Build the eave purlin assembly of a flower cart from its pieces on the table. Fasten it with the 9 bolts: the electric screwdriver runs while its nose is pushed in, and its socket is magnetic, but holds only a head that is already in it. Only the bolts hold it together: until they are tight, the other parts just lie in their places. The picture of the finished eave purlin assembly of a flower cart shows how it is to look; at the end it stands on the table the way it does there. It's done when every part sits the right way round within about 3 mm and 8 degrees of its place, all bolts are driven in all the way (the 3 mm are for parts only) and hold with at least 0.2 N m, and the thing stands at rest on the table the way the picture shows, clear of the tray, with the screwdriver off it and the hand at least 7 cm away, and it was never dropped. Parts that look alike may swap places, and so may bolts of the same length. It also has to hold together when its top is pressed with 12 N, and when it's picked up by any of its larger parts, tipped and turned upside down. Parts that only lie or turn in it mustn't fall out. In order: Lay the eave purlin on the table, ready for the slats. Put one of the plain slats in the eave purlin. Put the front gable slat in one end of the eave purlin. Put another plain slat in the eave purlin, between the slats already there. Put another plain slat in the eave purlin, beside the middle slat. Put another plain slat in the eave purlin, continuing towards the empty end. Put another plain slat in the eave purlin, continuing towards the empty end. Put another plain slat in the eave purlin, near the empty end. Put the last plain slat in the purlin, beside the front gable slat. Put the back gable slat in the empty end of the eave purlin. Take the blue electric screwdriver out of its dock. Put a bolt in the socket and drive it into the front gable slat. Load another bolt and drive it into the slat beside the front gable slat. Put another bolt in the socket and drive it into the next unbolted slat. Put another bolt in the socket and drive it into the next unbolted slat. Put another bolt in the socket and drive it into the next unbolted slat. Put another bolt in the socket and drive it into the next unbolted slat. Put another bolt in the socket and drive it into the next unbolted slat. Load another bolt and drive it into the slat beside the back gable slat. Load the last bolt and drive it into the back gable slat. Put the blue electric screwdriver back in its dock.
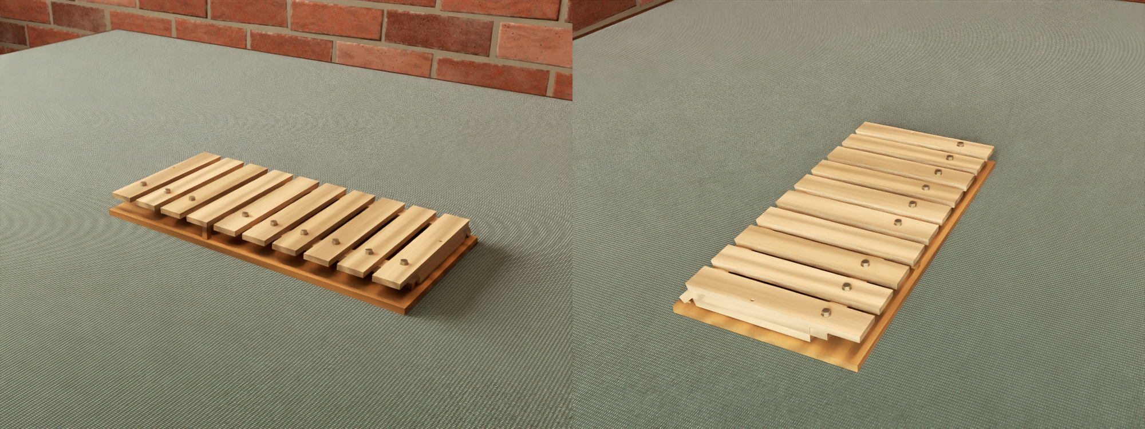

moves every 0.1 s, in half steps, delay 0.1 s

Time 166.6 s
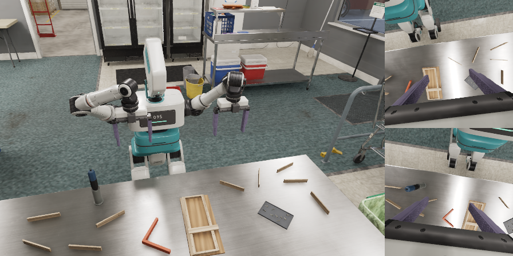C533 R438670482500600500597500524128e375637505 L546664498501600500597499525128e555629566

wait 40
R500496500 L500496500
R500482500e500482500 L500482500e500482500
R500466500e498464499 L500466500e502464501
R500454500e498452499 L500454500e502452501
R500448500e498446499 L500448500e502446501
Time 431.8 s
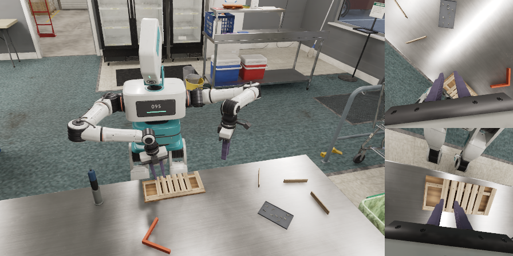C533 R463733492515599503595484528032e379654480 L543691488499600499465499407032e580635552

R516500502500494500500 L518500520500494500500 B500500533
R516500502500494500500 L516500520500494500500 B500500538
R516500505 L515500519500494500500 B500500544
R516500505500496500500 L515500519500494500500 B500500549
R515500506500494500500 L512500519500496500500 B500500555
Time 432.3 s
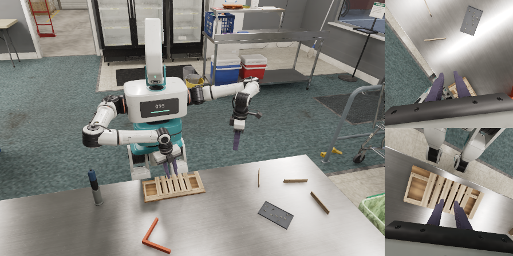C533 R481733496514599507587484546032e398654471 L560691509500600499485499401032e585638576

R513500506500494500500 L511500518500496500500 B500500559
R513500507500496500500 L509500518500496500500 B500500564
R513500507500496500500 L506500518500496500500 B500500568
R510500507498496499500 L506498516500496500500 B500500571
R509500505 L505498515 B500500574
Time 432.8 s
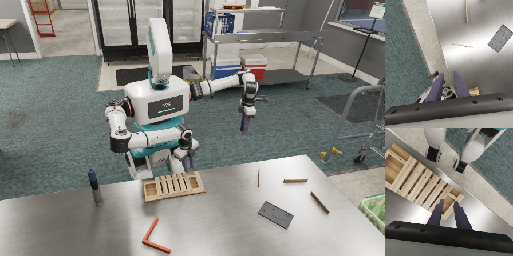C533 R504733509511599510570485569032e429654464 L575691543500600498514498401032e582640613

R507498505500498500500 L503500514502498501500 B500500577
R506498505500496500500 L502502514502496501500 B500500579
R505500507 L500500512 B500500581
L501500510500498500500 B500500583
R502500504501498498500 L500500507 B500500583
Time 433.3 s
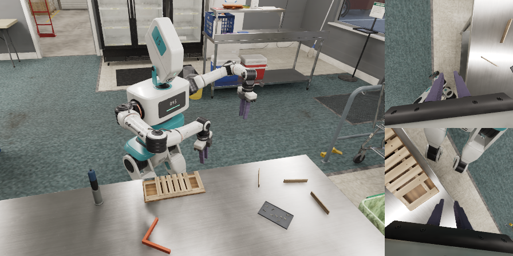C533 R523733530507599513544485588032e466654464 L580691586500600498545499411032e565642653

L499500504 B500500583
R501500501 B500500583
B500500583
B500500582
R499500498 L502500499 B500500580
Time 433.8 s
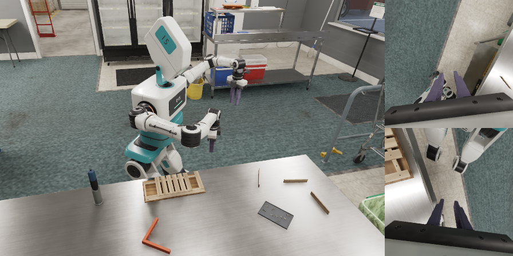C533 R535733557503599515513484598032e501655476 L571691628500600498571498430032e535642687

R500500496500502500500 L502500496 B500500578
R499500494 L503500492 B500500576
R499500494500502500500 L505500491502502499500 B500500573
R499500492500502500500 L505500492 B500500569
R499500490500504500500e496490493 L507500489500504500500 B500500565
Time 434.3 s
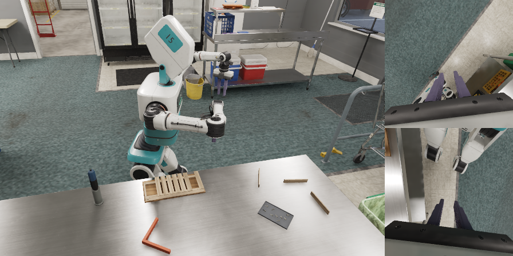C533 R538733579499599515488485598032e529655494 L555691657501600499587498450032e501642706

R501500489 L509500487 B500500561
R502498489500504500500 L512498487500504500500e512488491 B500500556
R502498488500504500500 L514498486500504500500 B500500551
R502502486500504500500 L514500486500504500500 B500500546
R503502486500504500500 L515500487500504500500 B500500541
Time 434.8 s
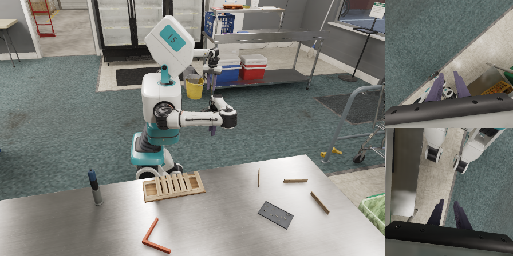C533 R536733597496599515468485593032e546653512 L536691677501600499595498470032e474640713

R501500486500504500500 L515500485500506500500 B500500535
R502498486500506500500 L518500484500506500500 B500500529
R504500484500506500500 L520500484500504500500 B500500522
R505500482500506500500 L521500485500504500500 B500500516
R505500482500506500500 L519500483500506500500 B500500510
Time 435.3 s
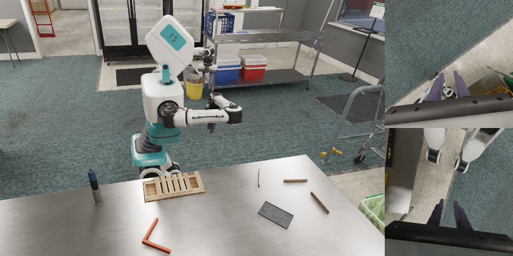C533 R535733603495599515462485591032e554653521 L530691683501600499597499476032e462638713

R505500484500504500500 L519500483500506500500
R505500486500504500500 L519500485500506500500
R505500488500504500500 L515500489
R503500492 L508500495500502500500
L502500498
